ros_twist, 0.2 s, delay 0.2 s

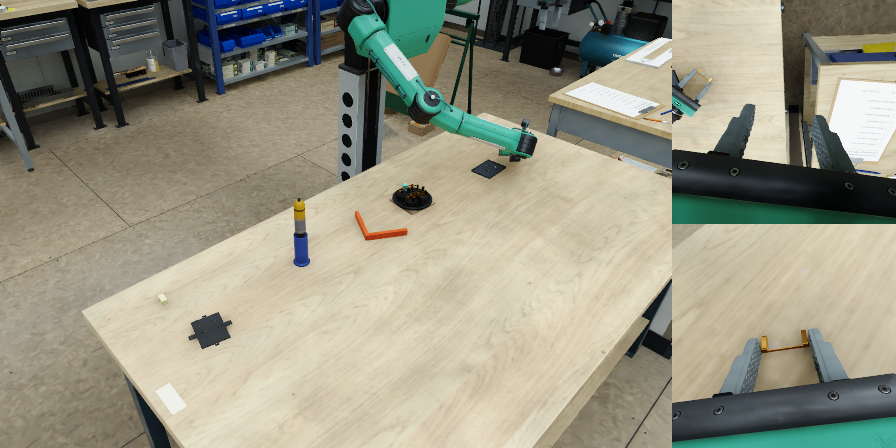R 541 130 15, -55 61 -56, 74 67 0, 49. L 441 422 412, 9 -2 -100, 21 98 -1, 58. Base. Camera 1386 -1565 960, -59 55 -59, 68 73 0

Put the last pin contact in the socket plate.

right_twist: {linear: {x: -0.001, y: -0.001, z: 0.002}, angular: {x: 0.00, y: 0.00, z: 0.00}}
right_gripper: {position: 0.039}
left_twist: {linear: {x: 0.000, y: 0.000, z: 0.000}, angular: {x: 0.00, y: 0.00, z: 0.00}}
left_gripper: {position: 0.058}
cmd_vel: {linear: {x: 0.000, y: 0.000}, angular: {z: 0.00}}
